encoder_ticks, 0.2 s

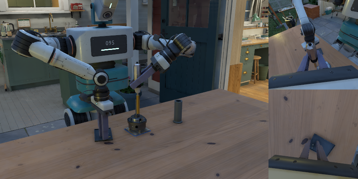R joints 107 38 -127 116 -89 61 165, 392 -174 21, 0 0 -100, -100 3 0, 24. L joints 85 21 -74 74 -52 83 114, 445 -51 243, -39 -66 -64, -86 50 0, 30. Torso joints 301. Base. Camera 1305 -593 540, -81 51 -30, 54 84 -1
3261,2481,605,3366,1033,2740,3925,24,3019,2291,1208,2892,1451,2988,3340,30,301,0,0,2048

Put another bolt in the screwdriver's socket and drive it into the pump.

3235,2489,622,3362,1013,2750,3926,18,3018,2291,1207,2892,1450,2987,3339,0,302,0,0,2048
